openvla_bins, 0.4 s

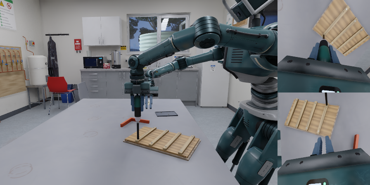R 57 82 1041, -4 90 -44, -100 -1 8, 13. L -5 73 824, 1 98 20, 100 0 -8, 30. Base. Camera 404, -1 -98 -19

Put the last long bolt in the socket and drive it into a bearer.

128 128 128 128 128 128 29 128 128 128 128 128 128 0 128 128 128
